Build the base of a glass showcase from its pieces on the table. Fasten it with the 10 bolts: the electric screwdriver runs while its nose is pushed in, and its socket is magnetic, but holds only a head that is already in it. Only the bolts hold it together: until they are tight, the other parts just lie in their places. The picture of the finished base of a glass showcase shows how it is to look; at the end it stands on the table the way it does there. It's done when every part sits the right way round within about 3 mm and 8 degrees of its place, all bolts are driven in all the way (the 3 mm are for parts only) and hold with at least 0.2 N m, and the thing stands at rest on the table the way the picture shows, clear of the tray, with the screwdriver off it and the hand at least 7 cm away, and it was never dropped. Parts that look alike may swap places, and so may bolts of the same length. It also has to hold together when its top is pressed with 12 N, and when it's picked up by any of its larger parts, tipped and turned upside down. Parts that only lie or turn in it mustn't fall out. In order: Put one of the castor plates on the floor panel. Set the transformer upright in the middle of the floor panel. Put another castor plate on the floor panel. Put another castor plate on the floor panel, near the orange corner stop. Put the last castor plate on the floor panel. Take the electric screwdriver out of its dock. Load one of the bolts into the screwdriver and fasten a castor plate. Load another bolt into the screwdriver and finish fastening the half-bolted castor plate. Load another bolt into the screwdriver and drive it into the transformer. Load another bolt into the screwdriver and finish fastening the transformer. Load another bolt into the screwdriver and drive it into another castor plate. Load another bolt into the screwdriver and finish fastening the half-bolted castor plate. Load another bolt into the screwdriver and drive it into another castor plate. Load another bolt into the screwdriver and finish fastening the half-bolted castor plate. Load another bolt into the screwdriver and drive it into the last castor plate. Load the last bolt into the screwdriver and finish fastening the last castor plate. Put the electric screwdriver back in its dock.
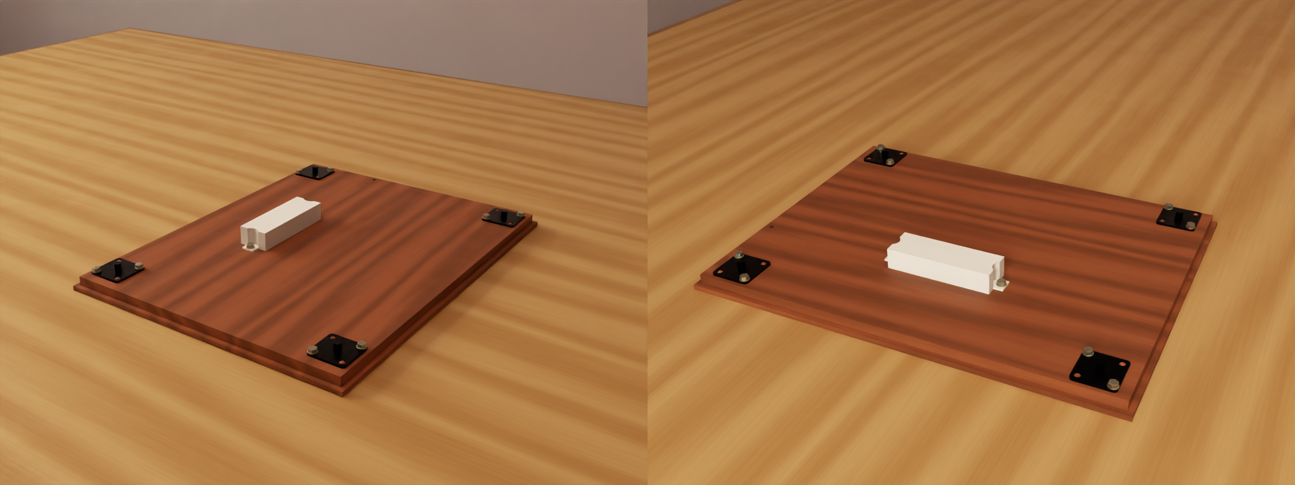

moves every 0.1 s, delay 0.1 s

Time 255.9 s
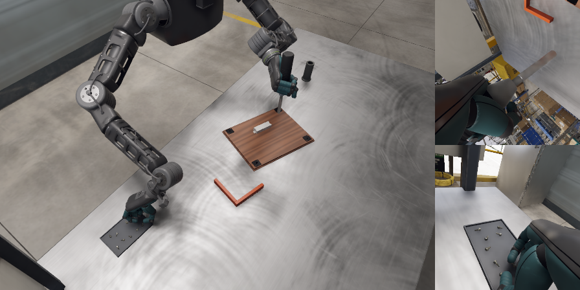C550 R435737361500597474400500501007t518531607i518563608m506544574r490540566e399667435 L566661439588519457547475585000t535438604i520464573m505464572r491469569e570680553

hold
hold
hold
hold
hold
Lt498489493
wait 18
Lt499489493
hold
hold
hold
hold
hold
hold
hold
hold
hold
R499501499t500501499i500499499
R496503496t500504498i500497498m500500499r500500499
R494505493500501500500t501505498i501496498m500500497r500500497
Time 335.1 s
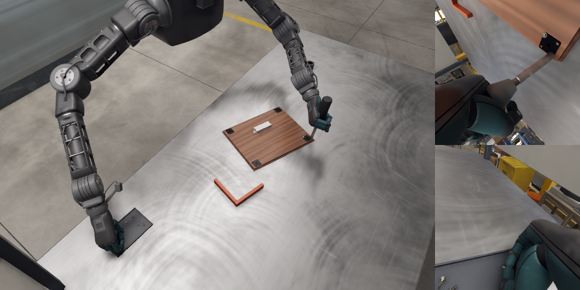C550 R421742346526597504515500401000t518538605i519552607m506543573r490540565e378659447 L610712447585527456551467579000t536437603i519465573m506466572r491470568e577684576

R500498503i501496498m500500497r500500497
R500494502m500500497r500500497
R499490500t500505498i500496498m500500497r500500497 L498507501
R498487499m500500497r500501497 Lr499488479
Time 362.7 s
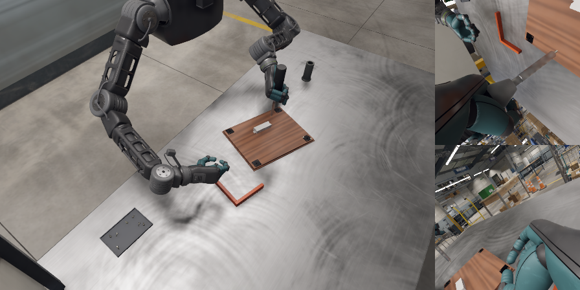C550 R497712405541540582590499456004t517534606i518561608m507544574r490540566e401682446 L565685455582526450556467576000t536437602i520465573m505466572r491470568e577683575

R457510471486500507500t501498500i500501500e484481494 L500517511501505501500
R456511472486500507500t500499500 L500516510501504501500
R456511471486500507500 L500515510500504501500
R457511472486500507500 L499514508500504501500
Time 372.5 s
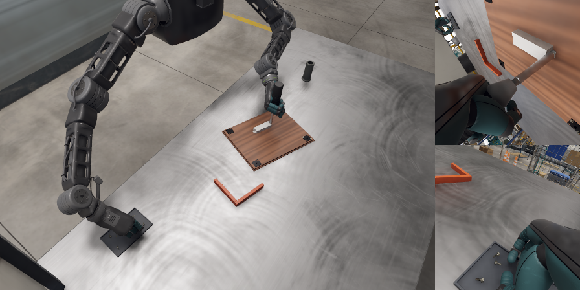C550 R427737359511596524589501455006t517532606i518562608m507544574r490540566e391667441 L567711464575527439566467567000t536437602i520466573m506466572r491470568e576686594

hold
hold
L499505501
hold
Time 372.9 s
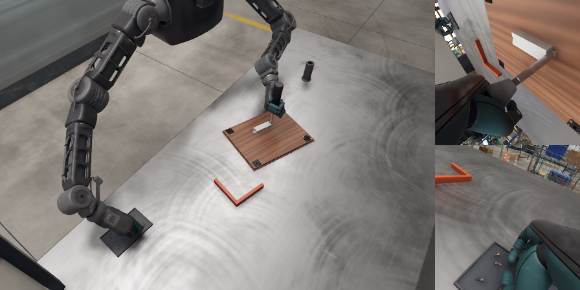C550 R427737359511596524589501455006t517532606i518562608m507544574r490540566e391667441 L567711464575528440566467567000t536436602i520466573m506466572r491470568e577686593

hold
Li501491482r500488480
L499505501m500491481
hold
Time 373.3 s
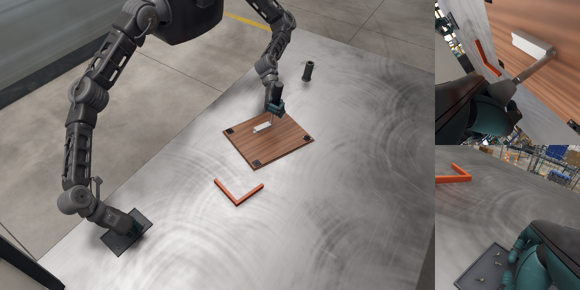C550 R427737359511596524589501455006t517532606i518562608m507544574r490540566e391667441 L567711464575528440566467567000t536436602i519466573m506466572r491470568e576686593

L499506501
hold
hold
Li502492481
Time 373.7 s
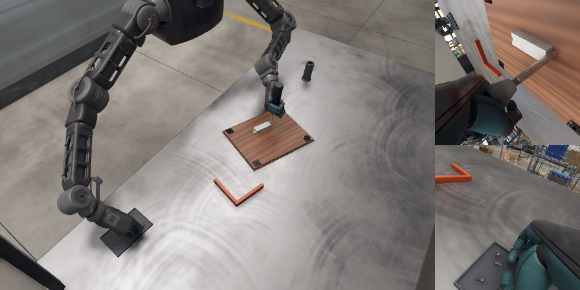C550 R427737359511596524589501455006t517532606i518562608m507544574r490540566e391667441 L567711464575528440566467567000t536436602i519465573m505466572r491470568e576686593

hold
hold
hold
hold
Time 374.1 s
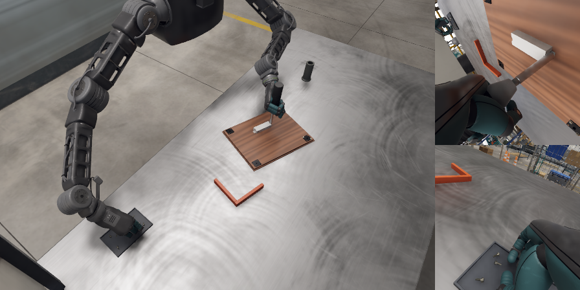C550 R427737359511596524589501455006t517532606i518562608m507544574r490540566e391667441 L567712464575528440566466567000t536436602i519465573m505466572r491470568e576686593

L499506501
hold
hold
hold
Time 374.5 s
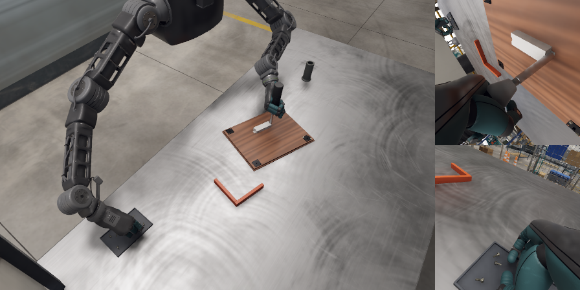C550 R427737359511596524589501455006t517532606i518562608m507544574r490540566e391667441 L567712464575528440567467567000t536436602i519465573m505466572r491470568e576686593

hold
hold
Lm501490481
hold
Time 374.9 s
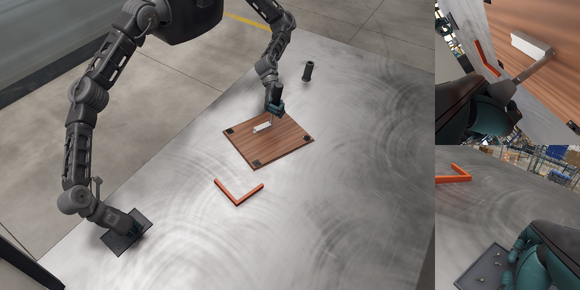C550 R427737359511596524589501455006t517532606i518562608m507544574r490540566e391667441 L567712464575528440566466567000t536436602i519465573m505466572r491470568e576686593

L499506502i502492481
hold
Lr499488480
hold
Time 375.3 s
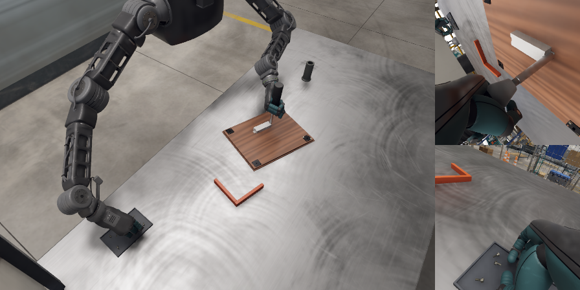C550 R427737359511596524589501455006t517532606i518562608m507544574r490540566e391667441 L567712464575528440566467567000t536436602i520465573m506466572r491470568e576686594

hold
hold
hold
hold
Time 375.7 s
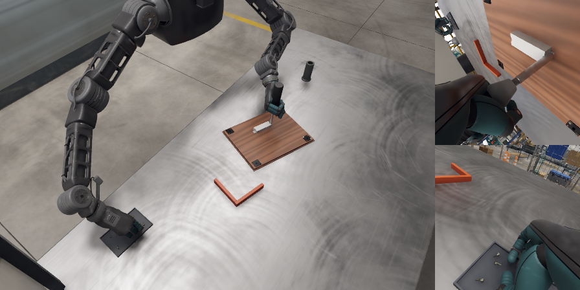C550 R427737359511596524589501455006t517532606i518562608m507544574r490540566e391667441 L567712464575528440566467567000t536436602i520466573m506466572r491470568e576686594

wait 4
R500500501
R503502502500499500500t500502499i500497499m500500499r500500499
R507505504t501504499i501496498m500500497r500500497
R509508504500499499500t501505498i501495498
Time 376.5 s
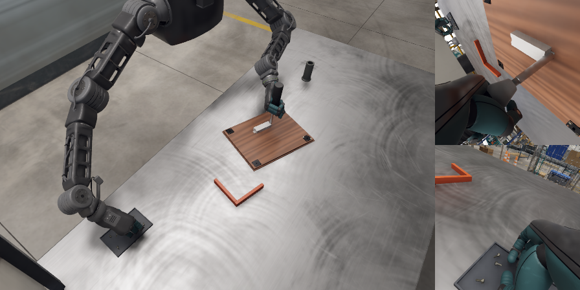C550 R428738359511596524589501455006t517532606i518561608m507544574r490540566e391667441 L567712464575528440566467567000t536436602i520466573m506466572r491470568e576686594

R508509504500499499500t501504499m500500497r500500497
R504508502500499500500t500503499i500497499m500500497r500500497
R501507500t500502500i500498500m500500497r500500497
R499506501t499497502i499503502m500499504r500500504
